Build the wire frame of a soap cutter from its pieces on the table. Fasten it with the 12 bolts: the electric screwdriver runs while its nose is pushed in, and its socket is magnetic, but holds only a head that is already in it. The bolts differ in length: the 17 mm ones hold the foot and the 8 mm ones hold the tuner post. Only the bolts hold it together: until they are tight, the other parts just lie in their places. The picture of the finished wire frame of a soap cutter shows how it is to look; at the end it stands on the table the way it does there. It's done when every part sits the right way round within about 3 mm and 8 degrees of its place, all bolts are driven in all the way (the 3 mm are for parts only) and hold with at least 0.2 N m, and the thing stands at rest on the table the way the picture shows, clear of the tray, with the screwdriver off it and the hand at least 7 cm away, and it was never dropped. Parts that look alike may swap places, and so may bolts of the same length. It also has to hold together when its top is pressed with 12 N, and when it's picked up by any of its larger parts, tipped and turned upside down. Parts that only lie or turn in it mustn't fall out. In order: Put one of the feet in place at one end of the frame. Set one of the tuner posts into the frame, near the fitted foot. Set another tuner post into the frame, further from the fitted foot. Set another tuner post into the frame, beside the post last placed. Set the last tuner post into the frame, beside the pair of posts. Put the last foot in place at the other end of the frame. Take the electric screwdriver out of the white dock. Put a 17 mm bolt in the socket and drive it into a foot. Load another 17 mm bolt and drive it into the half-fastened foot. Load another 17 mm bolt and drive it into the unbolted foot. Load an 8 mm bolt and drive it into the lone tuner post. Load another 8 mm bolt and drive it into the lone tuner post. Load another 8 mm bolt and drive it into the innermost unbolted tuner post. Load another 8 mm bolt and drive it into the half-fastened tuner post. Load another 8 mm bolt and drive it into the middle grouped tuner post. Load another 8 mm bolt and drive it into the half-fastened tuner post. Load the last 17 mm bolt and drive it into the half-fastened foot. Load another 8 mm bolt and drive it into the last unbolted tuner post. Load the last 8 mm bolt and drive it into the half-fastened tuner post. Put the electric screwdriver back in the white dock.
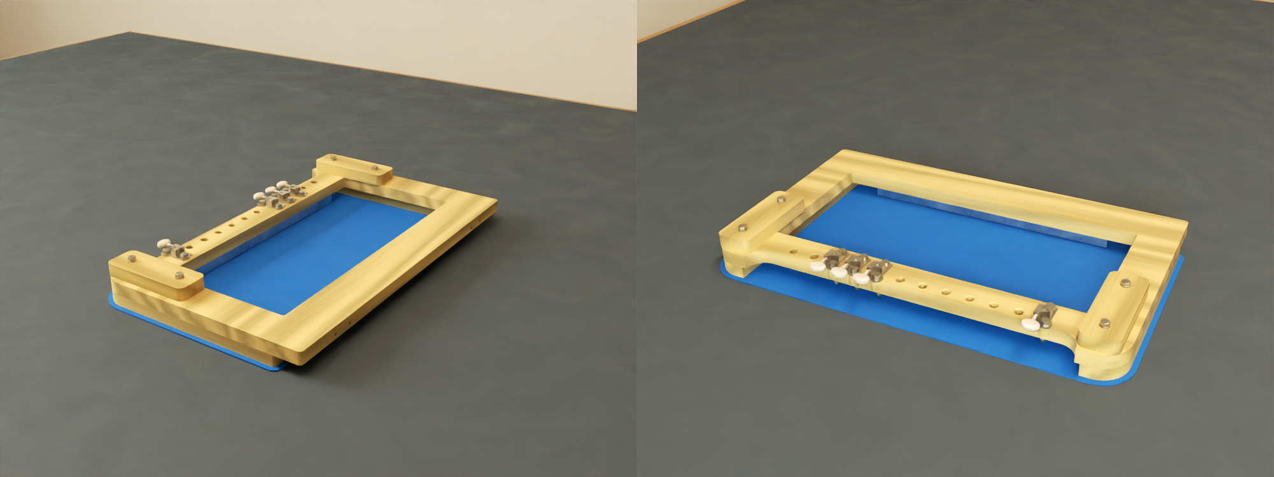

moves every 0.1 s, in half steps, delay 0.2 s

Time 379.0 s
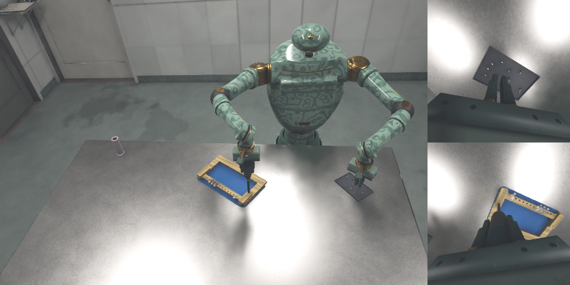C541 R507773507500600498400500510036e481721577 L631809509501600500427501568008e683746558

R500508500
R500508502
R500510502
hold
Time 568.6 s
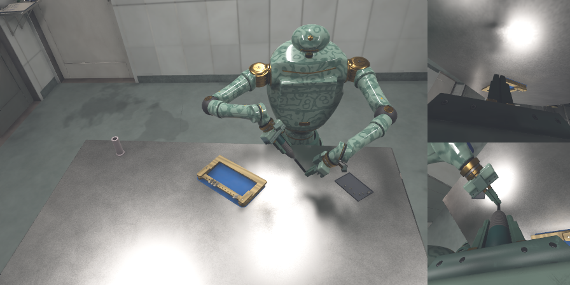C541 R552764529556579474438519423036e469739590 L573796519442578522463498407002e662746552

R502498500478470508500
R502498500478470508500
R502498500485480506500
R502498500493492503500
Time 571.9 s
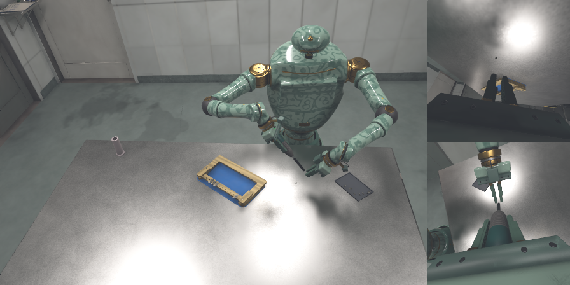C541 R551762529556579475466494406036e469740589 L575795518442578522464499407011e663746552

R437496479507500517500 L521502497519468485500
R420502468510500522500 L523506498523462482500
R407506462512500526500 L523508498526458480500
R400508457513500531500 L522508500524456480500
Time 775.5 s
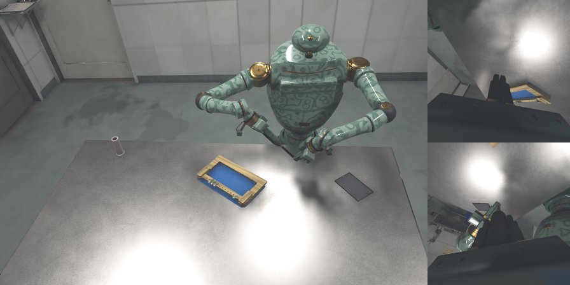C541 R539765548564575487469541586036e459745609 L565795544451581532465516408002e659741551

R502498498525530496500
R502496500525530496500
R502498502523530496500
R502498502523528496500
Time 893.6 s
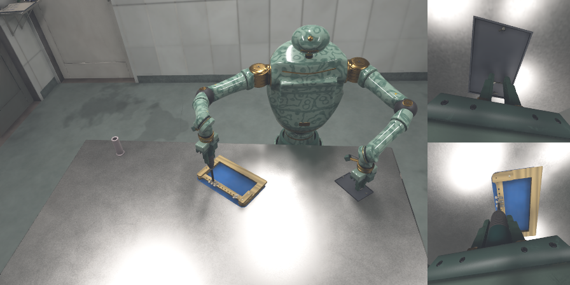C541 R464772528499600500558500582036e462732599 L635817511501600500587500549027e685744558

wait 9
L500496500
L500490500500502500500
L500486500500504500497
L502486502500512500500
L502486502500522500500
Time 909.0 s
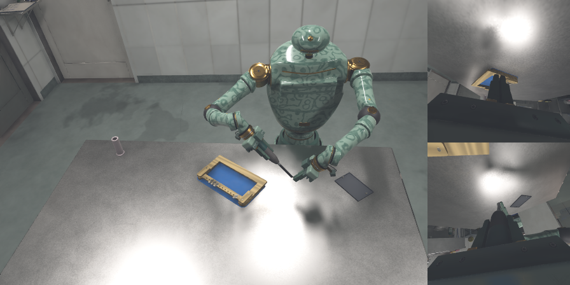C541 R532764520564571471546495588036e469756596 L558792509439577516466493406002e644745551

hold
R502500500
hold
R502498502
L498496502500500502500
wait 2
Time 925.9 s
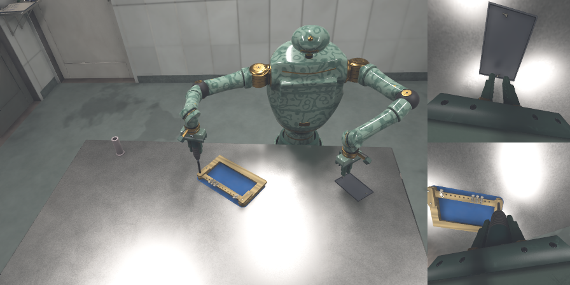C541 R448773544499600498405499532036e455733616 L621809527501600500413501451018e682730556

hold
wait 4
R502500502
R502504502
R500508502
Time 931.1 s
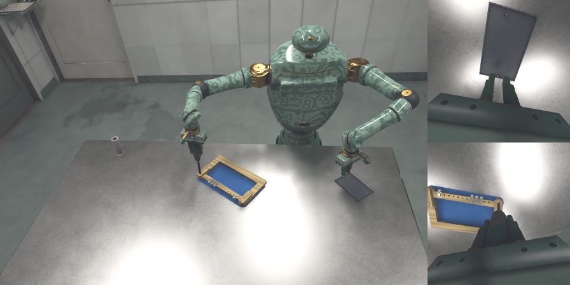C541 R448775544499600498405499532036e455734617 L621809527501600500413501451018e682730556

hold
hold
hold
hold
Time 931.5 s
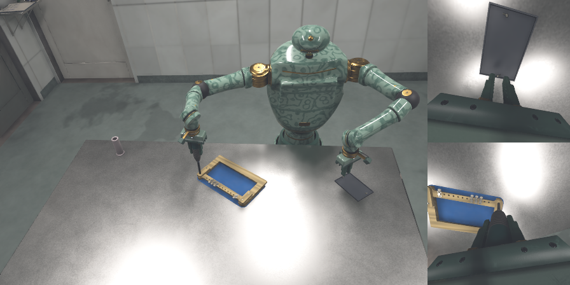C541 R448775544499600498405499531036e455734617 L621809527501600500413501451018e682730556

hold
hold
Re502512500
R500508500
R500486502
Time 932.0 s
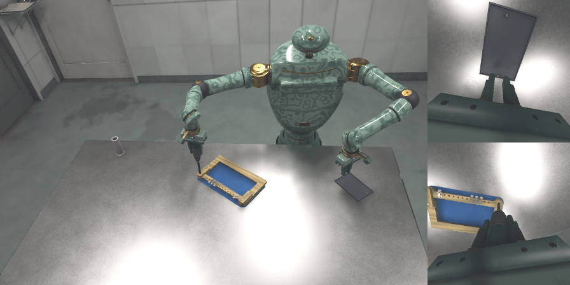C541 R448775544499600498405499532036e455734617 L621809527501600500413501451018e682730556

R502462500
R502462500
R502474502
hold
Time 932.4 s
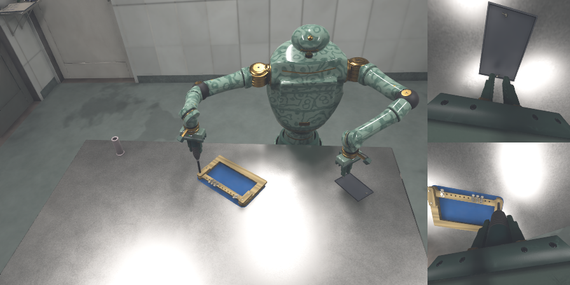C541 R448771544500600499405500532036e455734616 L621809527501600500413501451018e682729556

hold
hold
hold
hold
hold
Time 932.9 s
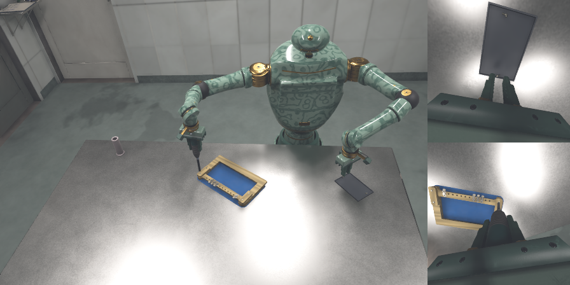C541 R448769544500600499405500532036e455733616 L621809527501600500413501451018e682729556

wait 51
L500502502
L500508502
L500514500
L500520502
L500524502498498500500
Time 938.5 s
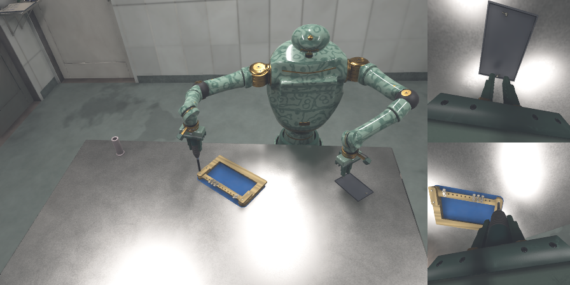C541 R448769544500600499405500532036e455733616 L621810527501600500413501451018e682730556

L500524502
L500520502
L500516502
L500510502
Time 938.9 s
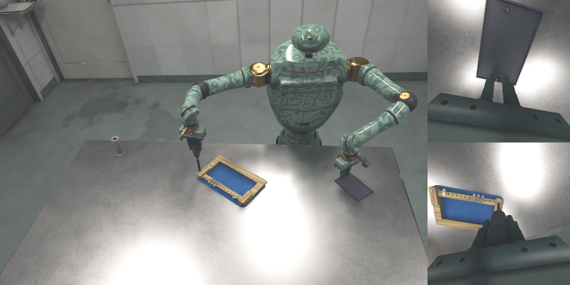C541 R448769544500600499405500532036e455733616 L620815527501600500413501450018e681733556

L500506502
L500504502
hold
hold
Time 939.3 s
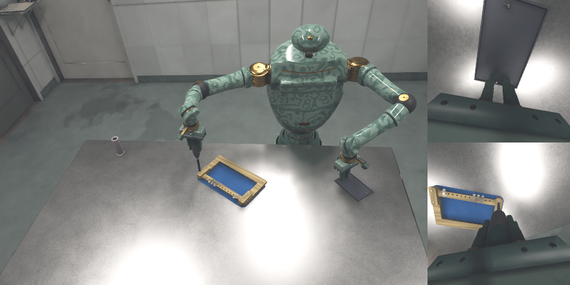C541 R448769544500600499405500532036e455733616 L620817527501600500413501450018e681734556

hold
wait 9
L502500502500500500497
hold
L502502502500500500497
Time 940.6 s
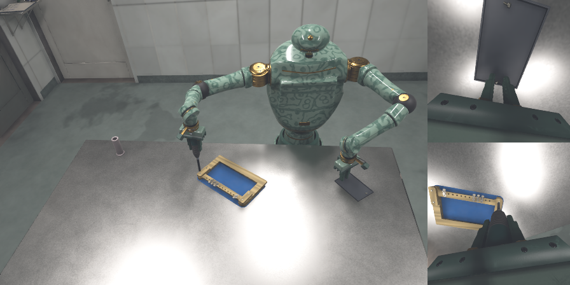C541 R448769544500600499405500532036e455733616 L620817527501600500413501450018e681734556

hold
L502500500500500500497
hold
L502500500500500500497
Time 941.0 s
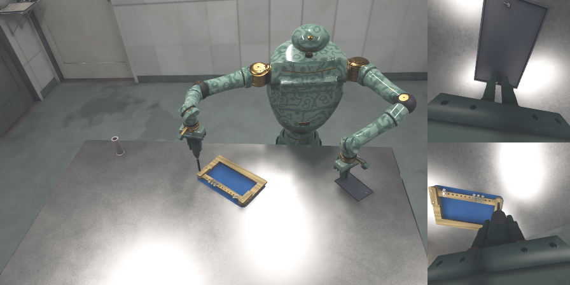C541 R448769544500600499405500532036e455733616 L620817527501600499413501450011e681734556

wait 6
L500500502
hold
L502500500
L503500496
L506500491
L508500487
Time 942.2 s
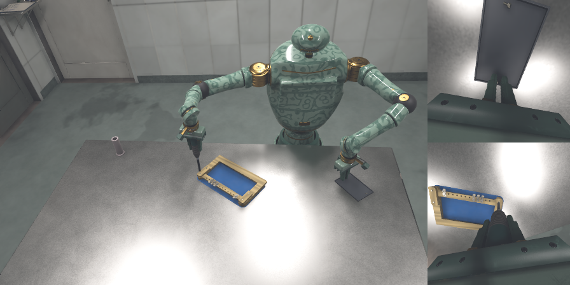C541 R448769544500600499405500532036e455733616 L620817527501600500413501450011e681734556

L511498484
L509498483
L506498489
L505498495
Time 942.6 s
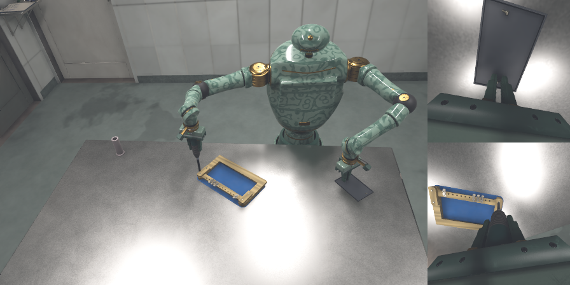C541 R448769544500600499405500532036e455733616 L622817525501600500413501450011e681734556

hold
L502498500500500500508
hold
hold
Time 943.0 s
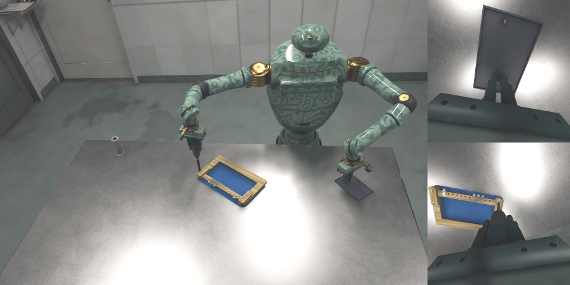C541 R448769544500600499405500532036e455733616 L623817523501600500413501450011e681734556

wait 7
L500496500
L500494502
L500492502
L502488502500502500497
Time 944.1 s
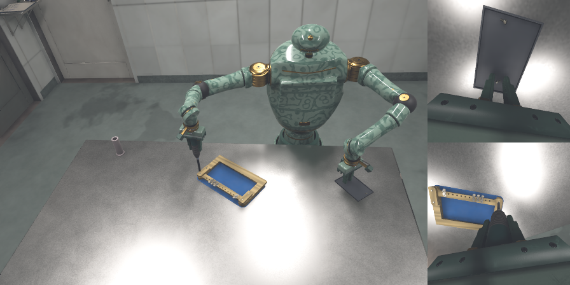C541 R448769544500600499405500532036e455733616 L623817523501600500413501450019e681734556

L500486500500510500500
L500486500500516500497
L500488500500526500500
L500488498500534500497
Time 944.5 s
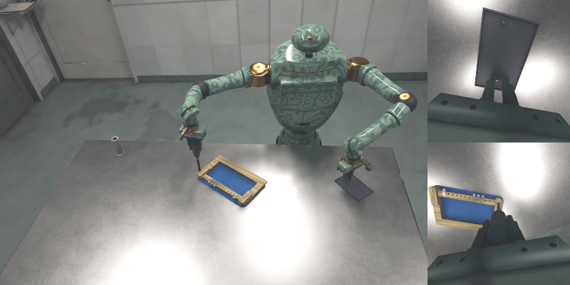C541 R448769544500600499405500532036e455733616 L623815523501600500412501453016e681733556

L498490498500540500500
L496492499500542500500
L496492499500544500500
L496492499500546500500
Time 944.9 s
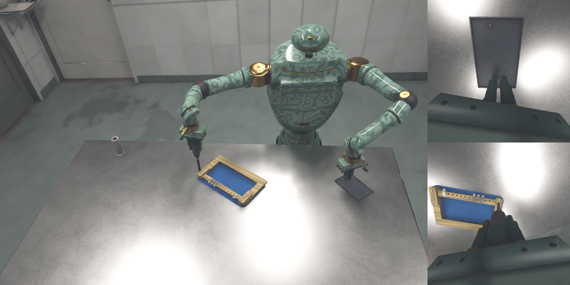C541 R448769544500600499405500532036e455733616 L623813522501600500403501475009e681731556

L496492499500546500500
L496492499500544500500
L498490500500544500500
L498490500500544500500
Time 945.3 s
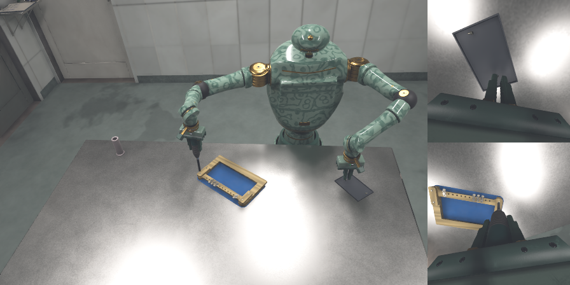C541 R448769544500600499405500532036e455733616 L622811522501600500400501509009e679728555

L496492499500538500500
L496494499500532500500
L498494500500522500500
L500496500500514500500
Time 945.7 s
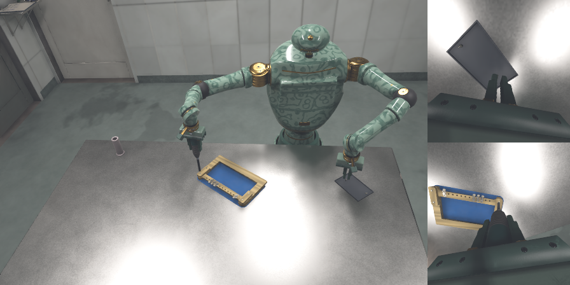C541 R448769544500600499405500532036e455733616 L621810522501600500408501540009e678726555

L500498500500508500500
hold
hold
hold
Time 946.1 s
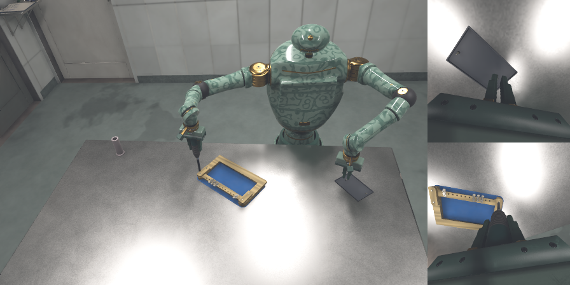C541 R448769544500600499405500532036e455733616 L621809521501600500414501551009e678726555

L502498502
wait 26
L502500500500496500500
L502504500500492500500
L502510502500488500500
L502516502498482500500
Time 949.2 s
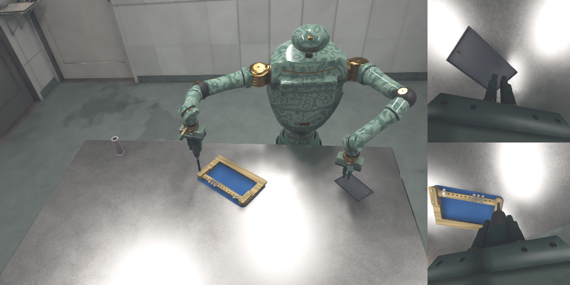C541 R448769544500600499405500532036e455733616 L621809521501600500413501550009e678726555

L504520503498480500500
L504520503500480500500
L502518502500486500500
L500516502500492500500
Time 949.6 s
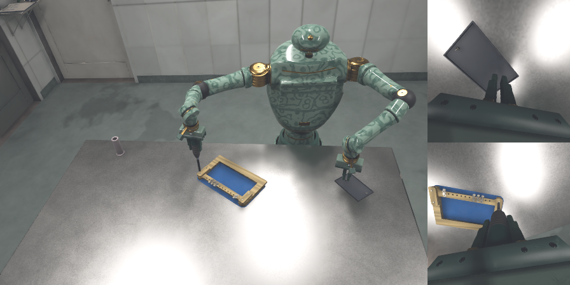C541 R448769544500600499405500532036e455733616 L621812522501600499408502539009e678728555

L500514502
L500510500
L502508500
hold
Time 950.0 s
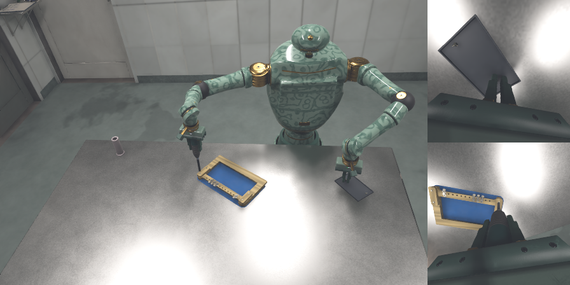C541 R448769544500600499405500532036e455733616 L621816522502600500405502532009e677731554

L502502502
hold
hold
hold
hold
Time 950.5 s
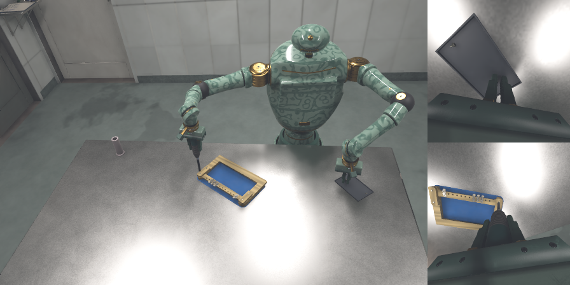C541 R448769544500600499405500532036e455733616 L621817522501600500405501533009e677731554

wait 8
L502500502500498500503
L502500502500498500503
L502500500500500500503
L502500500500502500503
L500500500500500500497
L500500502500500500496
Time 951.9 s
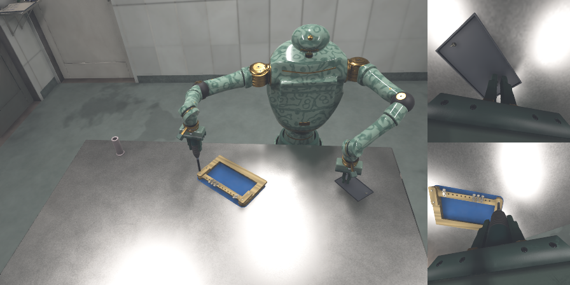C541 R448769544500600499405500532036e455733616 L621817522501600500405501532011e677731554

L500500502500500500504
hold
hold
hold
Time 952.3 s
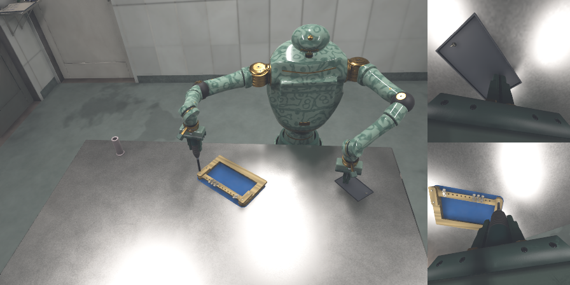C541 R448769544500600499405500532036e455733616 L621817522501600500405501532003e677731554

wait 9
L500500500500500500497
hold
hold
L502500500500500500504
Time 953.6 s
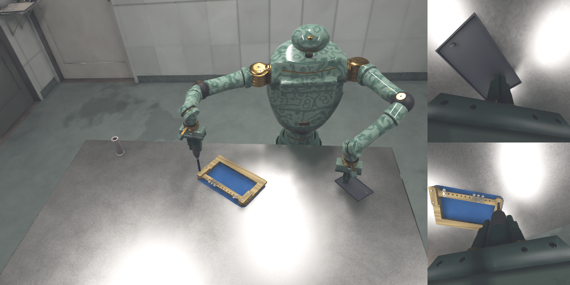C541 R448769544500600499405500532036e455733616 L621817522501600500405501532003e677731554

hold
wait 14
R500494500 L502498500
R500492502 L502494500
R500486502 L500488500
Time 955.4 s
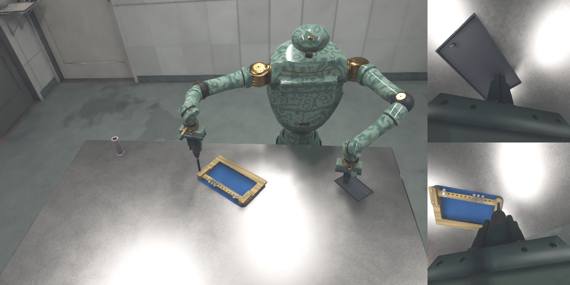C541 R448769544500600499405500532036e455733616 L621817522501600500405501532002e677731554

R502480502 L498482502
R506476501 L495476503500498502500
R510472500498500498500 L491472505501494504500
R526474500499500494500 L482472509503484505500
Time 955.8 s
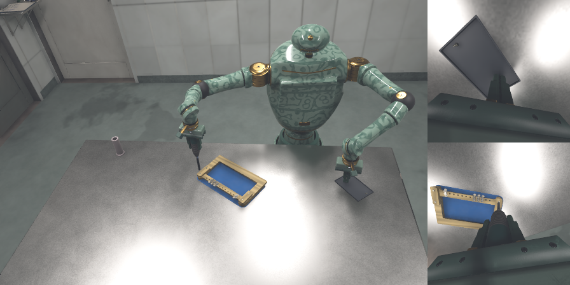C541 R448767544500600499405500532036e456732615 L621815522501600500405501532002e677730554

R546480504498502489500 L471474513505476507500
R570486506497502483500 L458478519509468510500
R592488508496502477500e496502513 L450482522512460512500
R610492509496502475500 L445484525514454513500
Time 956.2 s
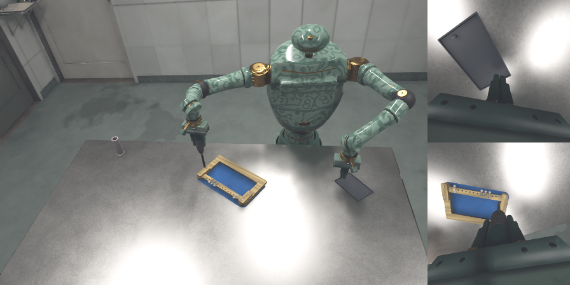C541 R455763545505600497406506533036e456731615 L616809524497600502402496519002e678728554

R618492508496502473500 L445484525516454513500
R622492509497502471500 L445482527518454513500
R620490508495502471500 L443484527520454512500
R618490508495504471500 L441486524521454510500
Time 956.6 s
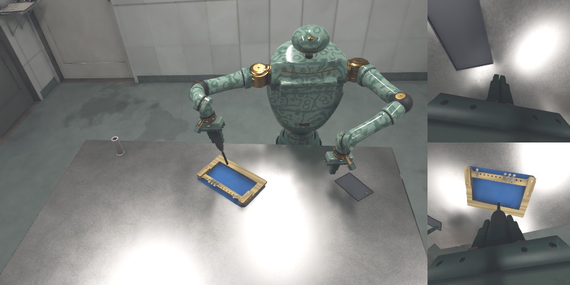C541 R479761546524597494409524534036e455733617 L604806529486598510402487484002e675731553

R618492508495504471500 L441484524521454510500
R620492510497502469500 L441482524523454510500
R618492510497502469500 L443482525525454508500
R610494507496502473500e509536481 L443482525525456506500
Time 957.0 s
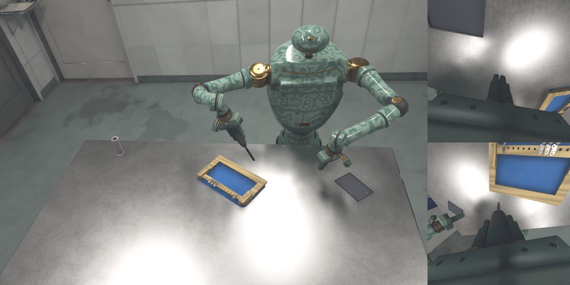C541 R504760548543590490417544535035e455737616 L591803534474595518415486449002e671735552

R603496505496502475500 L445482525528456505500
R588500505498500477500 L443482525528458505500
R570504504497500481500 L443482525530458505500
R548508502 L449482524528462505500
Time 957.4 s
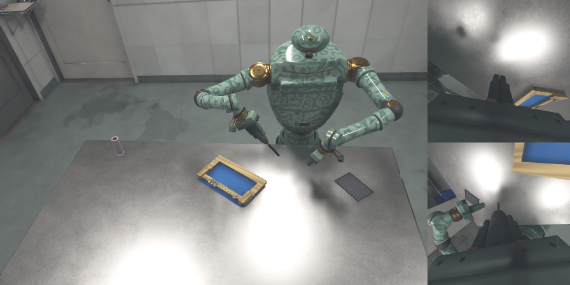C541 R527760549559580488427559535036e457743612 L579799539462589526437496422002e667739552

R530510501499502494500 L456484521524468502500
R518508499 L467488515518476501500
R509504497 L476494510514484500500
L487496506508492501500
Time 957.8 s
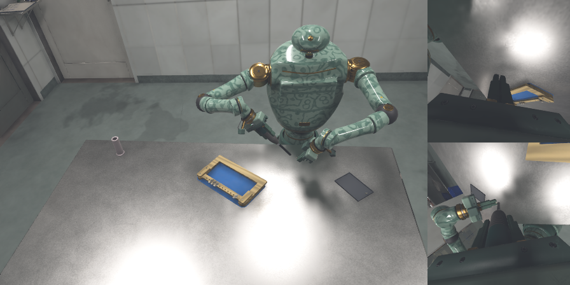C541 R537762549565575487432565535036e459748609 L568796543453583531460511409002e662744551

L493496503
hold
hold
hold
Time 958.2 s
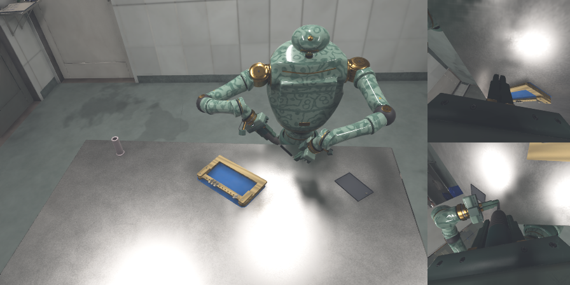C541 R537763549565575487432565535036e460749609 L565795544451581533465516408002e660745551

hold
hold
L502500502500498500500
hold
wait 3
